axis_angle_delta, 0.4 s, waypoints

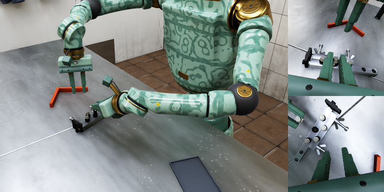R 596 -91 109, 6 11 -99, 89 -45 0, 25. L 581 15 90, 18 -89 -43, -98 -20 1, 13. Base. Camera 951 760 613, -52 -68 -51, -79 61 0

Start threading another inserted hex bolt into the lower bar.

right position: -1.6 -7.3 3.1; rotation: 0.19 -0.03 0.98 32.8; gripper: 7.0
left position: 0.3 -2.4 -1.4; rotation: -0.75 -0.22 0.62 5.7; gripper: 0.8
base: 0.0 0.0 0.0
